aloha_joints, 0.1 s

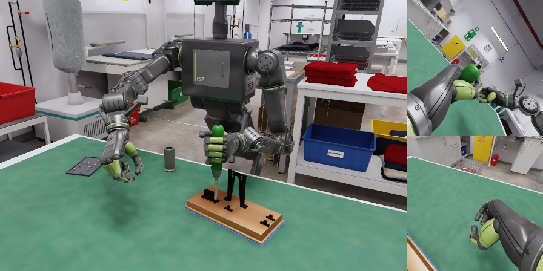R joints 74 -2 -60 37 65 -51 36, 688 75 155, -10 51 -86, 99 10 -6, 4, tips 18 33 106, 18 61 108, 7 43 74, -10 40 66, -21 39 60. L joints 3 15 -3 113 42 -18 62, 545 172 230, 59 -80 8, -79 -60 -14, 0, tips 35 -62 103, 20 -36 71, 5 -35 70, -9 -30 67, -21 -29 65. Torso joints 389. Base. Camera 1270 567 562, -83 -42 -36, -46 89 1
[0.050, 0.267, -0.044, 1.975, 0.740, -0.305, 1.090, 0.00, 0.035, -0.062, 0.103, 0.020, -0.036, 0.071, 0.005, -0.035, 0.070, -0.009, -0.030, 0.067, -0.021, -0.029, 0.065, 1.296, -0.027, -1.053, 0.643, 1.129, -0.884, 0.623, 0.04, 0.018, 0.033, 0.106, 0.018, 0.061, 0.108, 0.007, 0.043, 0.074, -0.010, 0.040, 0.066, -0.021, 0.039, 0.060, 0.389, 0.000, 0.000, 0.000]

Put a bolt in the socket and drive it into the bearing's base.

[0.055, 0.263, -0.042, 1.976, 0.737, -0.312, 1.092, 0.00, 0.034, -0.065, 0.102, 0.021, -0.045, 0.058, 0.005, -0.045, 0.055, -0.011, -0.042, 0.050, -0.021, -0.039, 0.047, 1.296, -0.027, -1.053, 0.645, 1.128, -0.883, 0.624, 0.04, 0.018, 0.033, 0.107, 0.018, 0.061, 0.108, 0.007, 0.043, 0.074, -0.010, 0.040, 0.066, -0.021, 0.039, 0.060, 0.389, 0.000, 0.000, 0.000]
